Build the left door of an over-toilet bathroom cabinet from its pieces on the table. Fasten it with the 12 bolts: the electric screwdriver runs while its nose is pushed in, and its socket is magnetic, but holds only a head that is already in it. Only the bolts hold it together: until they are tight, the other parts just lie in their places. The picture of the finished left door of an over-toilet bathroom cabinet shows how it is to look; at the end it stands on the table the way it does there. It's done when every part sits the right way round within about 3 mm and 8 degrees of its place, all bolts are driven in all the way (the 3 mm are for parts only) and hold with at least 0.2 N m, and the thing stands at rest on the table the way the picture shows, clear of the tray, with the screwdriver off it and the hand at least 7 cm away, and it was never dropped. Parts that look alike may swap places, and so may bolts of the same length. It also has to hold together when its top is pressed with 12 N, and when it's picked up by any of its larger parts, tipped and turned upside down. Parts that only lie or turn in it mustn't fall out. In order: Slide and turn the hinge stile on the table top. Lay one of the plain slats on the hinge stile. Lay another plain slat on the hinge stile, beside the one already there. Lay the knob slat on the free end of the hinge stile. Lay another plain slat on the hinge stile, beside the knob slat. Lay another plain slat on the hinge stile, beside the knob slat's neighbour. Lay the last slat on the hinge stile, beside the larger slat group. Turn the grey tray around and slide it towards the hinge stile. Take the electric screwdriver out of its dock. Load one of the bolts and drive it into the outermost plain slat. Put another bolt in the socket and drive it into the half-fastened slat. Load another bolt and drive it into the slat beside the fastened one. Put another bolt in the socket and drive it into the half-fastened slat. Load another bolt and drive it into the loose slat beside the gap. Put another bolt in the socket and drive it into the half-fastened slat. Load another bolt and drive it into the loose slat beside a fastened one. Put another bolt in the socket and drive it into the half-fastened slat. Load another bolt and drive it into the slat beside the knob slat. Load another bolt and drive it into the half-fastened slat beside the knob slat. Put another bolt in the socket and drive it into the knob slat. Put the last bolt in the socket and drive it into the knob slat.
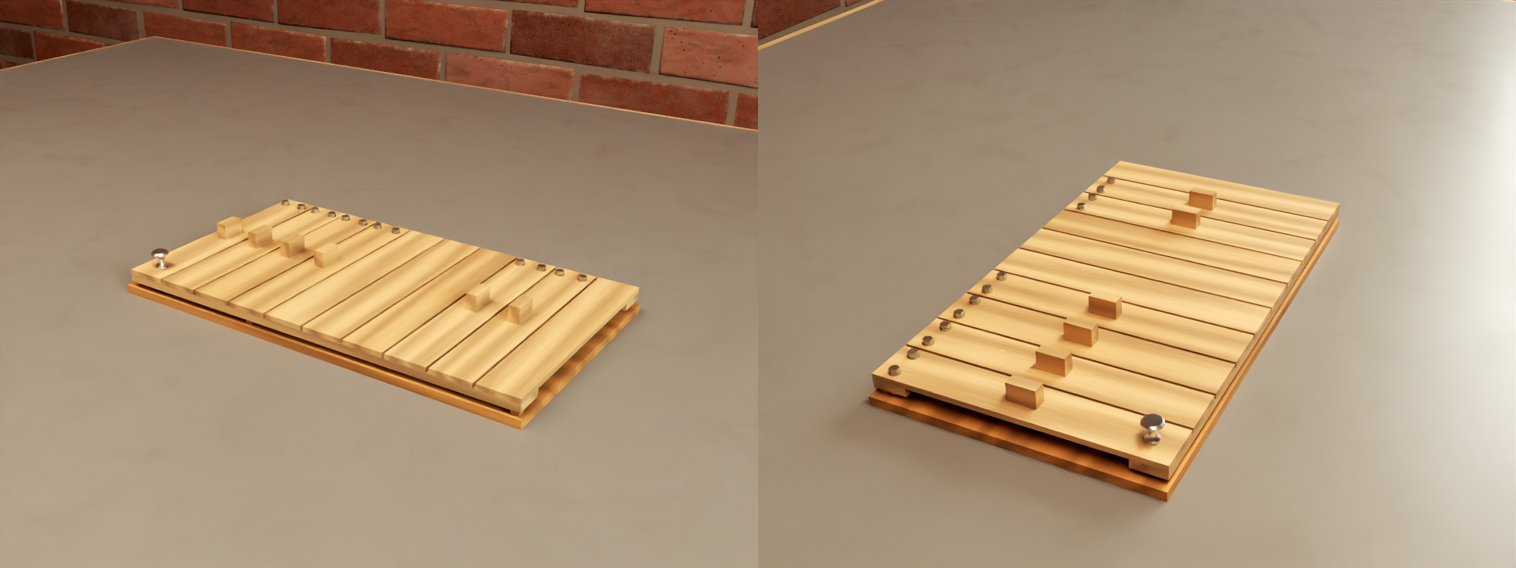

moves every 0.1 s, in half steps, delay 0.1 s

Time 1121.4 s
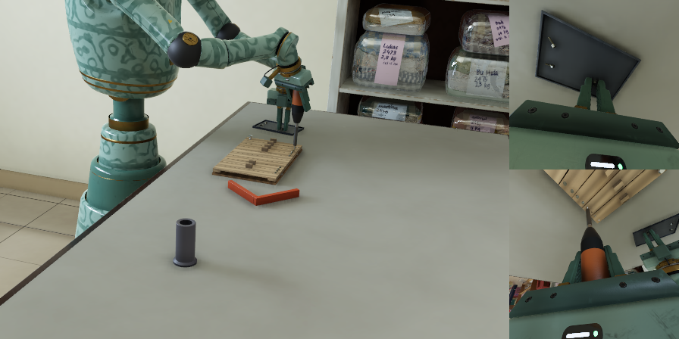C520 R546624731534589531430502571037e465577678 L537660790499600502596502471011e486592840

L497502491
L498504492
hold
L498502496
L498502496500500500497
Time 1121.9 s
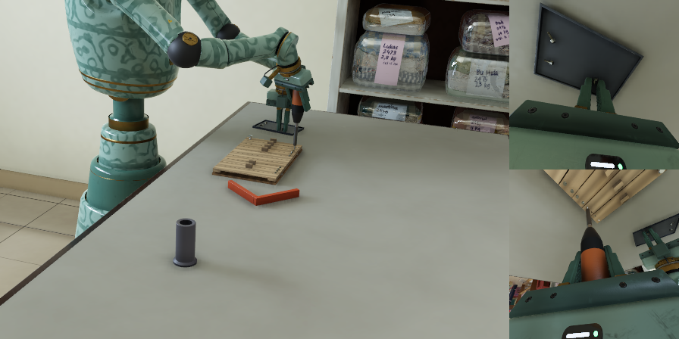C520 R546624731534589531430502571037e465577678 L536661788499600502596502471011e486592838

hold
hold
L498502499498500499497
hold
hold
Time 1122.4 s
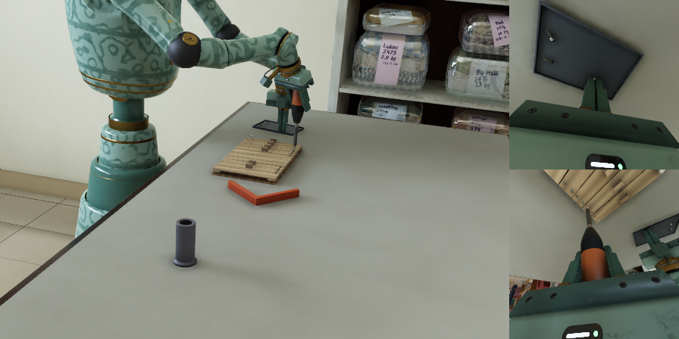C520 R546624731534589531430502571037e465577678 L536661788500600502596501471002e486592838

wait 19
R498500499
R498506499
R498512499
R499512502
R499508502
hold
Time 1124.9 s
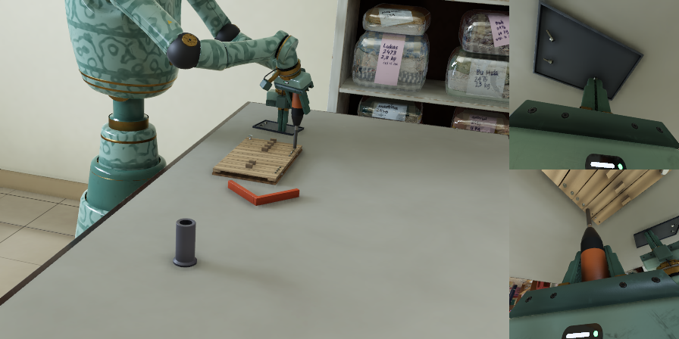C520 R546626730534589531430502571037e464577679 L536661788500600502596501471002e486592838

R498504499
hold
hold
L497498501
R498508499 L497482501
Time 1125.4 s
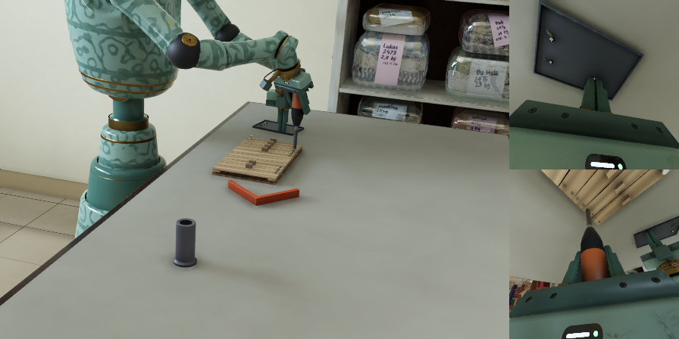C520 R546626730534589531430502571037e464577679 L536661788500600502596501471002e486592838

R498510499 L498464499
L498452489502506497500
R497508501 L496454473505512489500
R497510501 L491470458508518481500
L487486446508522477500
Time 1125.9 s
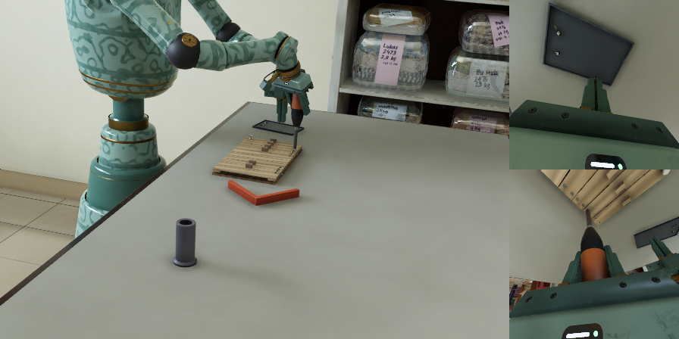C520 R546627730534589531430502571037e464578679 L535651784506600504594496465002e487591840

R498510499 L484496440510524473500
L486498438510526473500
R498510499 L483498439509526472500
L482496440509526472500
R499510502 L481494442509524472500
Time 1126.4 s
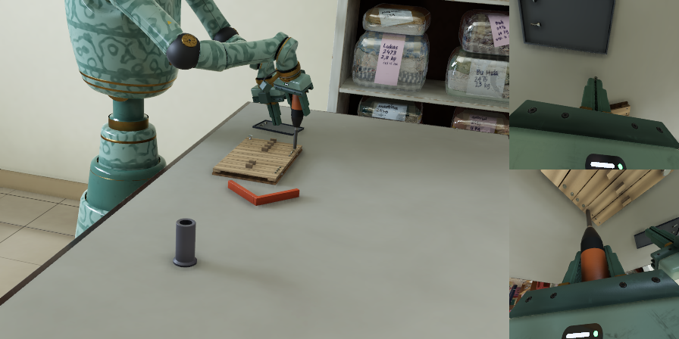C520 R546627730534589531430502571037e464578679 L531650767534594508578477442002e484595830

L483492441510524473500
L483494439510526473500
R498510499 L484496440510526473500
L483494441508524474500
L483498446508522477500
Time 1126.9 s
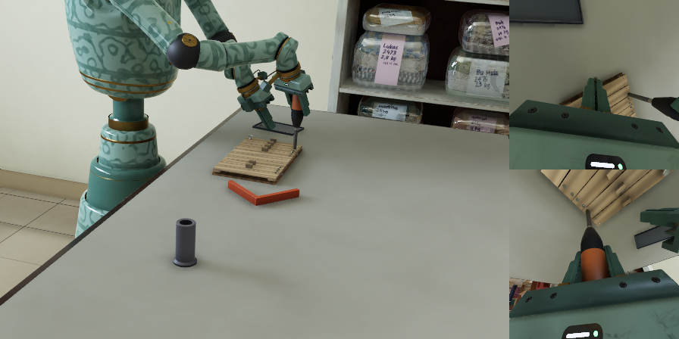C520 R546627730534589531430502571037e464578679 L526648751558581505555466424002e483596820

L487514458506516483500
L493528474502510489500
R499512502 L498530489
L501524498500502500500
L502518501
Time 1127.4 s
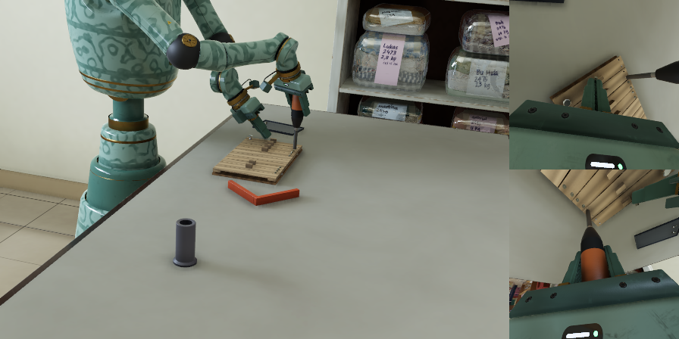C520 R546627731534589531430502571037e464578679 L525654744565576502545464418002e482596815

R498510499 L503514499
hold
hold
R500512500
hold
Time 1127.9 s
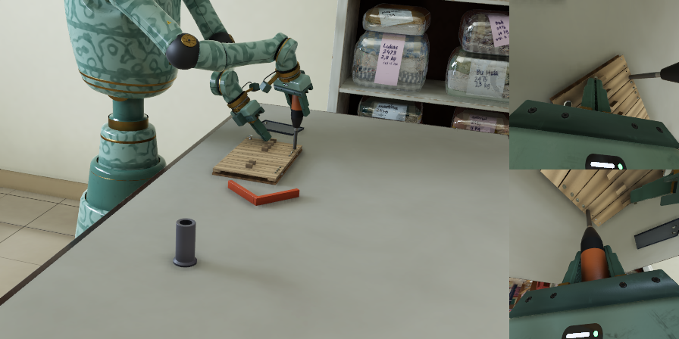C520 R546628730534589531430502571037e464578679 L525655744565576502545464418002e482596814

hold
L502508501
L503510499
hold
R500512500
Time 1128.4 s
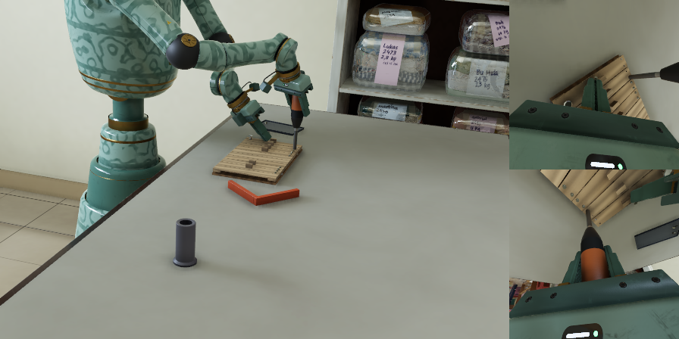C520 R546628730534589531430502571037e464578679 L525655744565576503545464418002e482596814

hold
hold
hold
hold
hold
